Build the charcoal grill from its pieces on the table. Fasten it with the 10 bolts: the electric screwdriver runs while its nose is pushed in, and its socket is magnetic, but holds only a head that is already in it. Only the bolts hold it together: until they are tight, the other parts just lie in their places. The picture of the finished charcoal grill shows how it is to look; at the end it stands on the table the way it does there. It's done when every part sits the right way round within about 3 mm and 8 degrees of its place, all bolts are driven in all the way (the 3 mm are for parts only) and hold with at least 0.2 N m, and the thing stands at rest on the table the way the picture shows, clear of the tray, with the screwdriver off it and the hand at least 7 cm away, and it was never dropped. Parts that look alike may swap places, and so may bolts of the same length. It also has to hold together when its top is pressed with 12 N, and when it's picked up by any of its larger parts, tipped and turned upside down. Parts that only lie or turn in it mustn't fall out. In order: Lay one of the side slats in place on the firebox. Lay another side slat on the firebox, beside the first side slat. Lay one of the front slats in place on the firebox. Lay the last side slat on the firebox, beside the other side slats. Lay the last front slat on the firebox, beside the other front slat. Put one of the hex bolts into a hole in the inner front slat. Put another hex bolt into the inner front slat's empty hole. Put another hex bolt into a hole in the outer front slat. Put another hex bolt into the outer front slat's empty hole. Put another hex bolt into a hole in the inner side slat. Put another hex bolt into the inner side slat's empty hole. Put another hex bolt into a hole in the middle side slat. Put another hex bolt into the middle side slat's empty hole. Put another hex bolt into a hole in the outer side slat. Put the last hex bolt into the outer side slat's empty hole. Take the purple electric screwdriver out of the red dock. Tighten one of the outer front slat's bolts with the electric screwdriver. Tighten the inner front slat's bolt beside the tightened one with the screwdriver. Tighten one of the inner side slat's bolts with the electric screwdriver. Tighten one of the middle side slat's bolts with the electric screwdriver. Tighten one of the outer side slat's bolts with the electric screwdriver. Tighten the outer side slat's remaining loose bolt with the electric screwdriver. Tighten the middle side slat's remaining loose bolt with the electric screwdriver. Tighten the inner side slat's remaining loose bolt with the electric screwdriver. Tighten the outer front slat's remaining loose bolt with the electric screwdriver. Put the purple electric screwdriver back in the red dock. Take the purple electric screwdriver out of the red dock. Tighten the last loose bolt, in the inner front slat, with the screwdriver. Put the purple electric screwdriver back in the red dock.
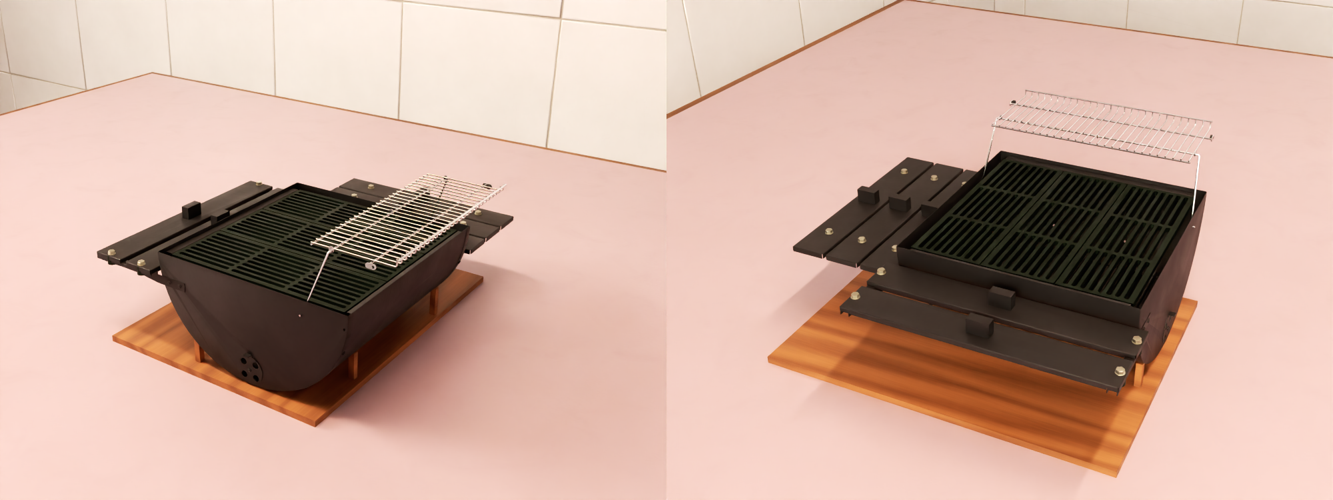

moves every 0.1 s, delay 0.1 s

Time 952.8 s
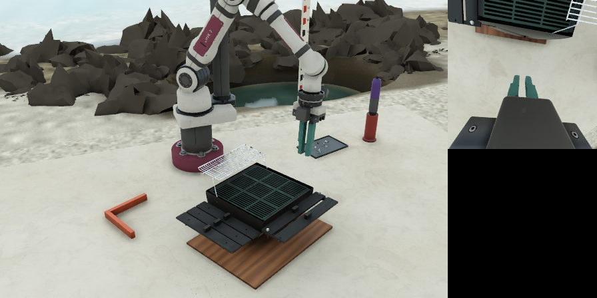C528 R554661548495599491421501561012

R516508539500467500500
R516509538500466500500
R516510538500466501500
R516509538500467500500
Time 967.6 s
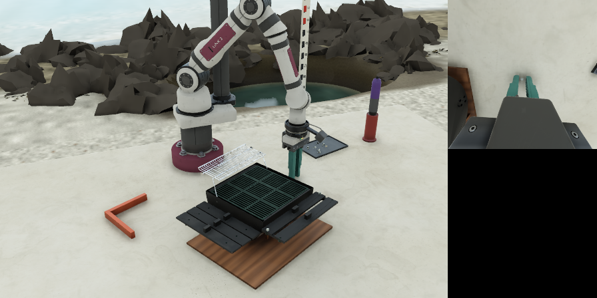C528 R550689560499600500571501570014

hold
hold
R500500500500500500497
hold
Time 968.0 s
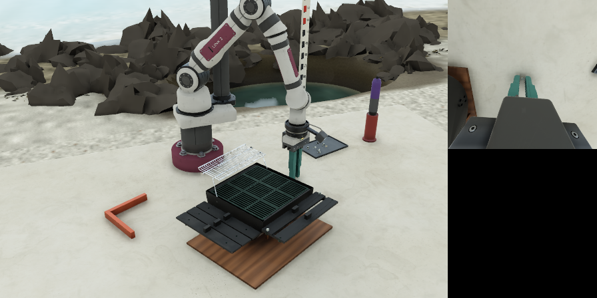C528 R550689560499600500571501571006

R500500500500500500497
hold
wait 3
R500501500500500500507
hold
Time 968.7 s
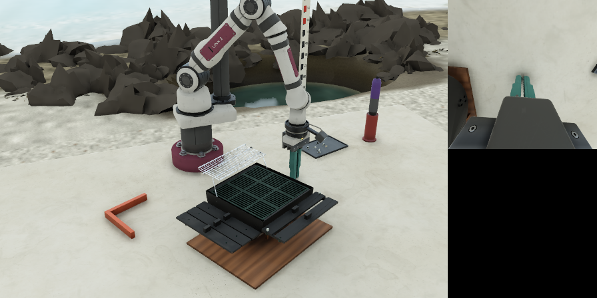C528 R550689560499600500571501571005

R500502500
hold
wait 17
R500500500500500500504
R500492499
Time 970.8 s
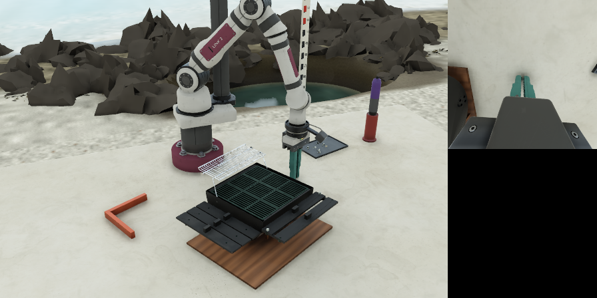C528 R550689560499600500571501570005

R501482497500501500500
R505475489500505500500
R509473479500509500500
R513474469500512500500
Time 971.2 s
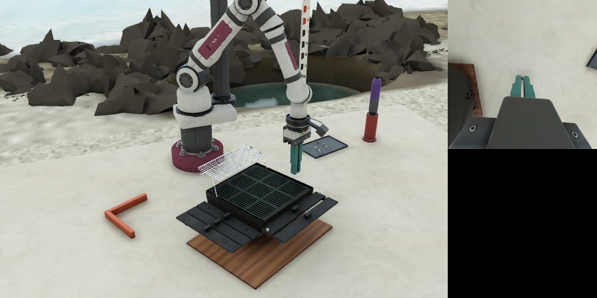C528 R551682557500600500573500568005

R515476462500514500500
R515477458499515500500
R513479456499516500500
R513482455499516500500
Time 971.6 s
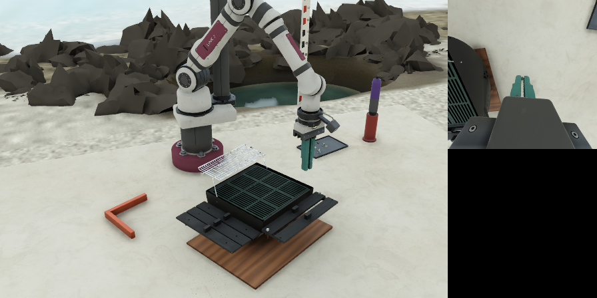C528 R557671542500600501585500552005

R513484454499516500500
R511486454499516500500
R509488454499516500500
R508491458499515500500
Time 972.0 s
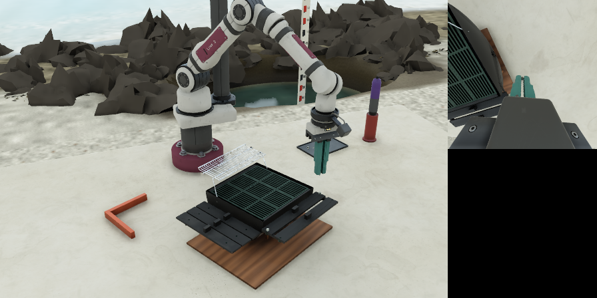C528 R562664522499600501595500530005

R506494463498513500500
R504498469498510500500
R503502474499508500500
R503507480499507500500
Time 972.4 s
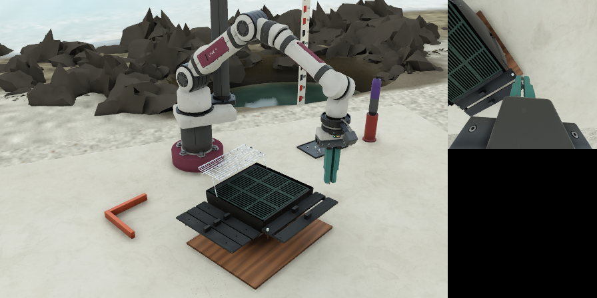C528 R564661506499600500599501511005

R502510485499505499500
R501511492
R500510497500501500500
R500506500
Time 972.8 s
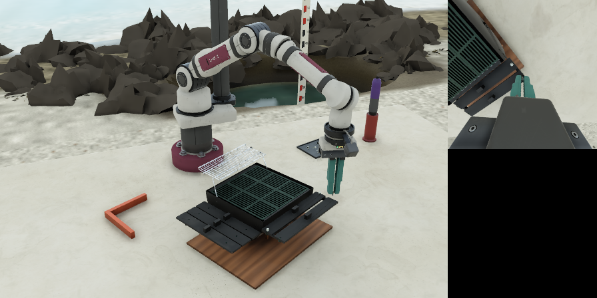C528 R565665500500600500600500504005

hold
hold
hold
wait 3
R500500499500498500490
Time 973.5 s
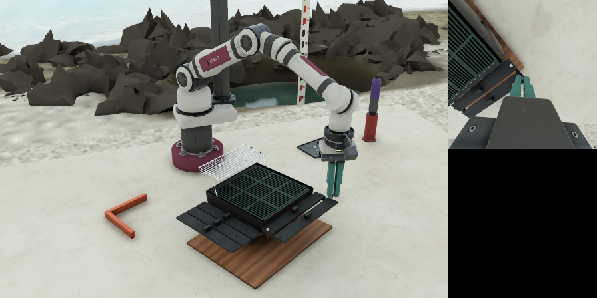C528 R565666500499600500600501503005

R500501499500494500500
R499502499500491500500
R499502500500491500500
R499502500500492500500
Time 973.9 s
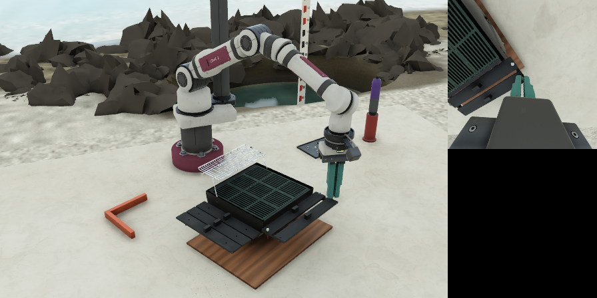C528 R565666499499600500599501513005

R500502500500492500500
R500503500500494500500
R500503500
R500502500
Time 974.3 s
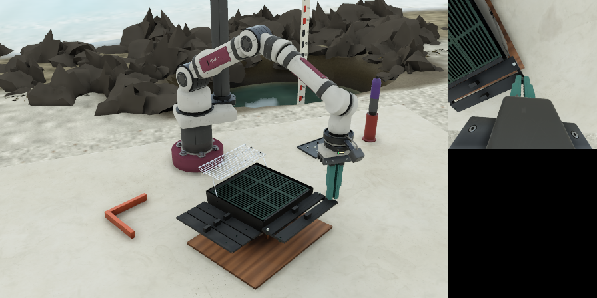C528 R565668500499600500597501523005

R501502499
R501502500
R500501501
hold
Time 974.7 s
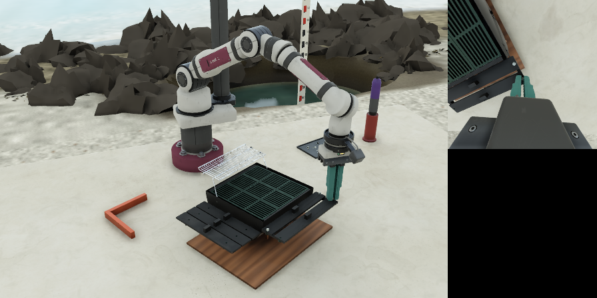C528 R565668499499600500597501523005

R499501500
R500501500
R501501501
hold
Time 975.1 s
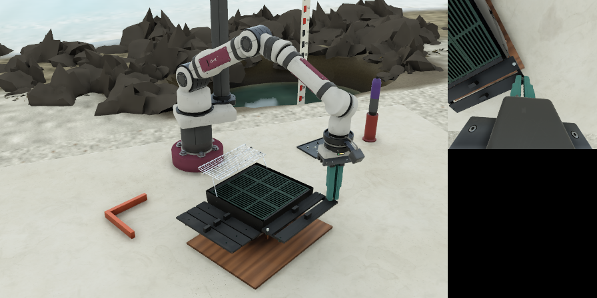C528 R565668499499600500597501523005

R500501501
R500501500
hold
hold
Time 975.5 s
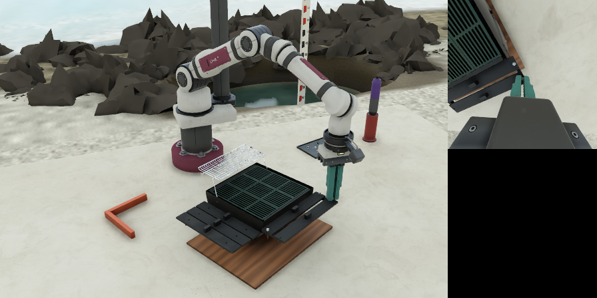C528 R565668499499600500597501523005

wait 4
R500501500500501500500
R499501500500516500500
R499501500500537500500
R499501500500549500500
R499501501500552500500
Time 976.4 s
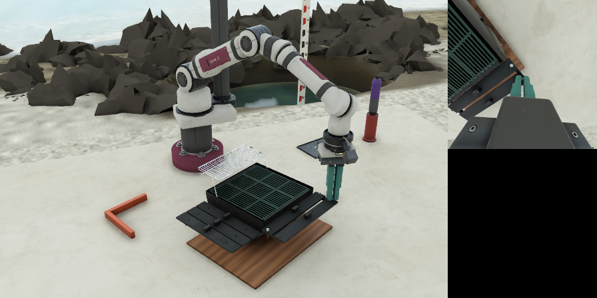C528 R564668499500600500600500496005

R499501501500553500500
R499501501500553500500
R500501501500552501500
R500501501501552501500
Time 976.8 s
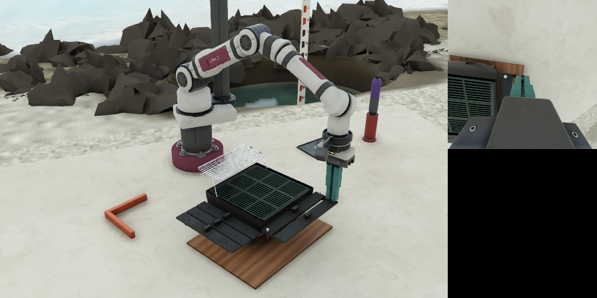C528 R564668500501600500567499426005

R500501501501552500500
R500502501500553499500
R500502501500553500500
R500502501501552500500
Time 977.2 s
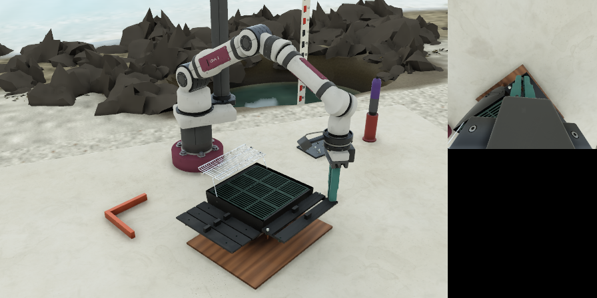C528 R564668500500600500494500400005

R500502501501552499500
R500502501500552500500
R500502501500553500500
R500502501500552500500
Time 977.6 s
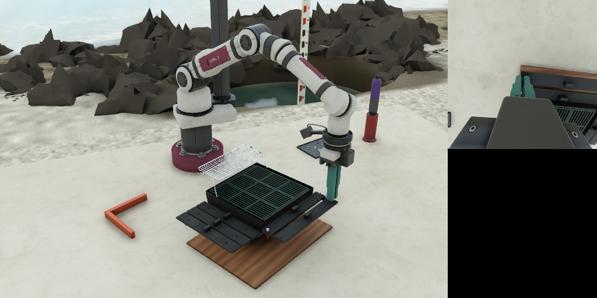C528 R564668500500600500425500434005

R500502501501552500500
R500502501501552499500
R500502501500552499500
R500502500500552500500
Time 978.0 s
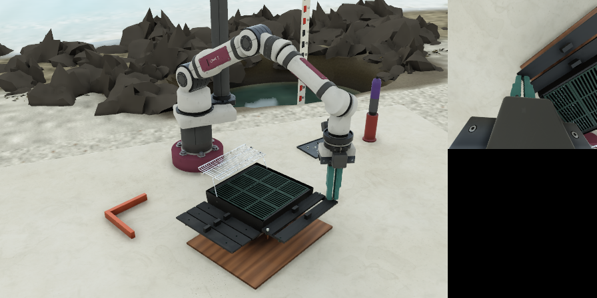C528 R564668501501600499400501508005

R500502500501553500500
R500502500501553500500
R500502500500552500500
R500502500500552500500
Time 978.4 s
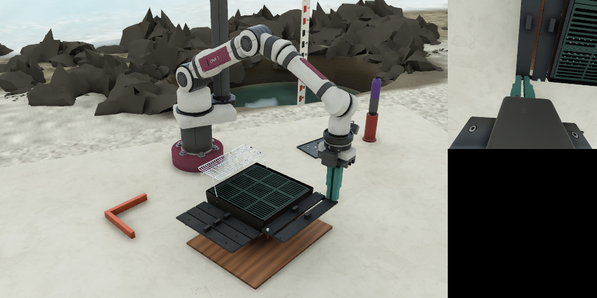C528 R565668500500600500436500577005

R500502500500552500500
R500502500500553500500
R500502500500553500500
R500502500500552500500
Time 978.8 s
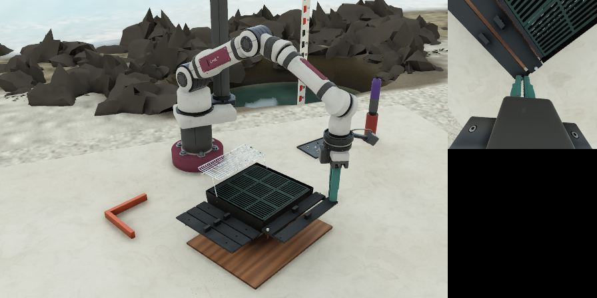C528 R565668500500600500510500600005

R500502500500552500500
R500502499500552500500
R500501499500536500500
R500499499499515500500
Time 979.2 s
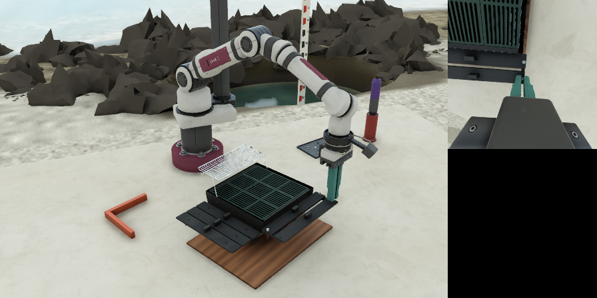C528 R565668500500600500578500563005

hold
hold
hold
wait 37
R500499499500500500514
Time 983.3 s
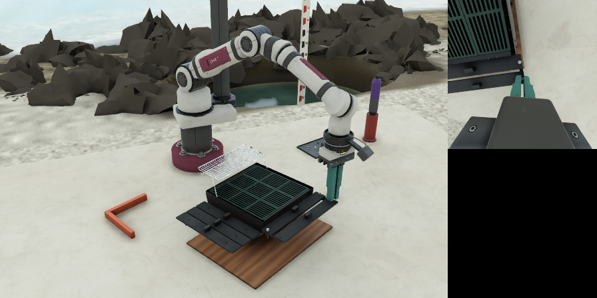C528 R565668500499600500585501552005

R500499499500500500505
hold
hold
R500498501
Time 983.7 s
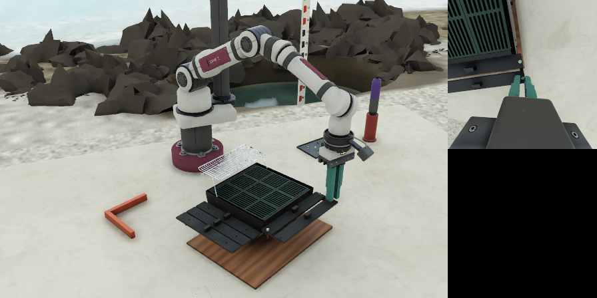C528 R565668499499600500586500552009

R501491504500499500500
R502485508500497500500
R502487519500492501500
R502492531501488502500
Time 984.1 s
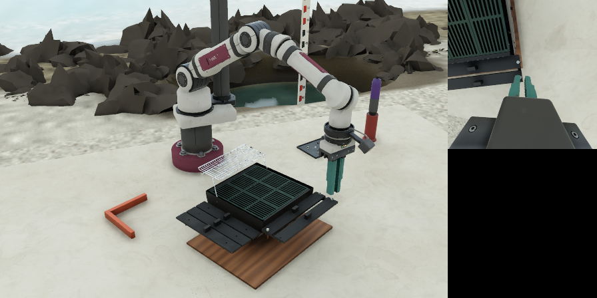C528 R565663502500600500584501555009

R504497540501485502500
R505500547501482503503
R506502550502481503500
R507504551502481503500
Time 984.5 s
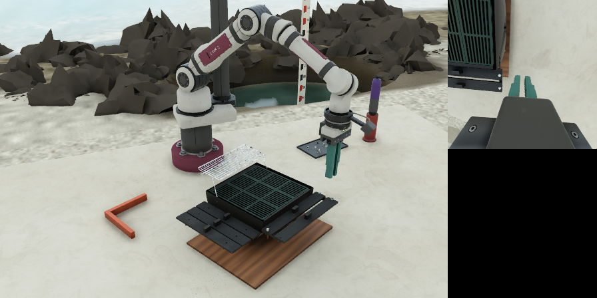C528 R567662520496600499568503573010

R507505551502481503500
R506506550502481503500
R505507548502481503500
R505508547502481502500
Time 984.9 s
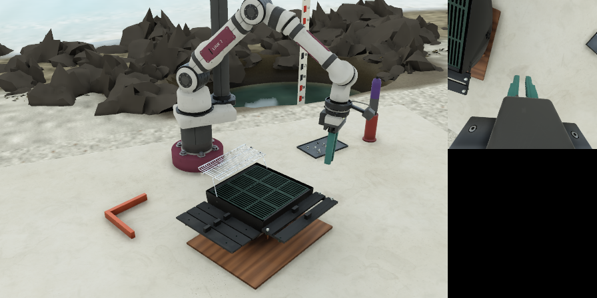C528 R570665542492600499544505590012

R504509548502481502500
R504510549502482503500
R505510549502482503500
R505511548502481502500
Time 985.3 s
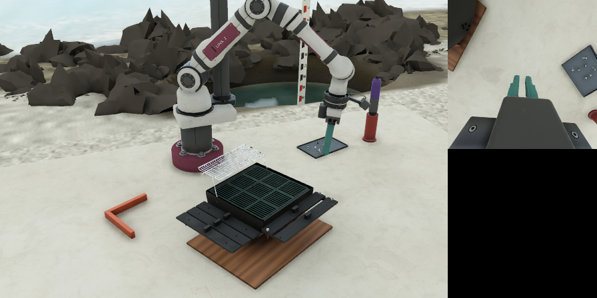C528 R572669563489599497517505598012

R506512548502481502500
R507514549502482503500
R506515547502483503500
R506515544502484502500
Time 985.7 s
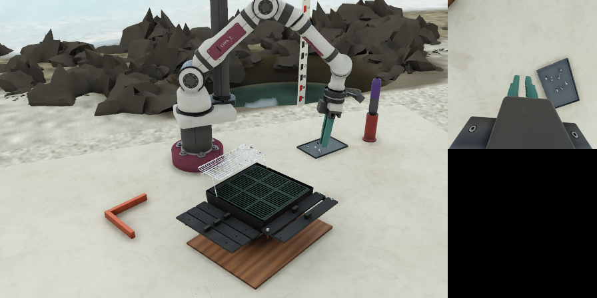C528 R575674584485599495489504599012

R506516539502485501500
R506516534502487501500
R505516527501490501500
R503516521501492500500
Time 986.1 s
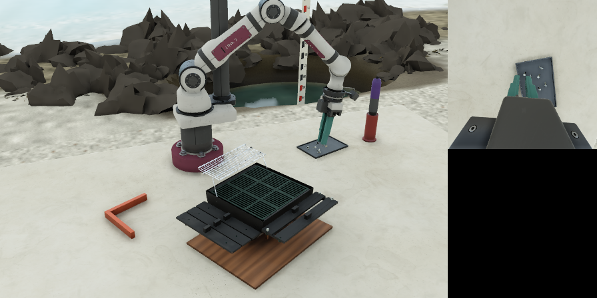C528 R577681600484598493469502595012

R501516513501495500500
R501515506501498500500
R501509502501499500500
hold
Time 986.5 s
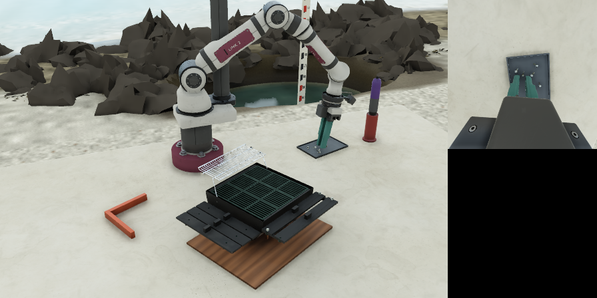C528 R578687605484598493463501593012

hold
hold
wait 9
R500502499
R500505498
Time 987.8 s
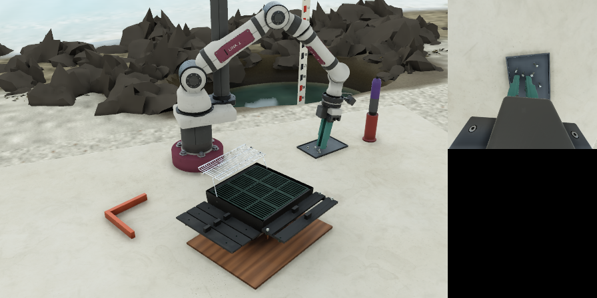C528 R578687605484598493463501593012

R500506499
R500505500
R500504500
R500503500
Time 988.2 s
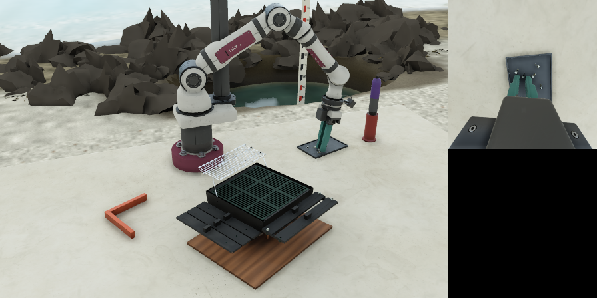C528 R578690604484598493463501593012

hold
R500501500500500500495
hold
hold
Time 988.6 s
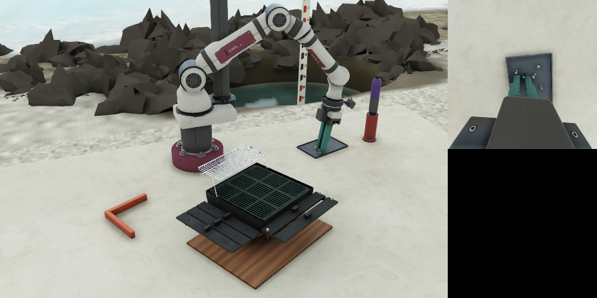C528 R578690604484598493463501593007

R500501500500500500497
hold
hold
hold
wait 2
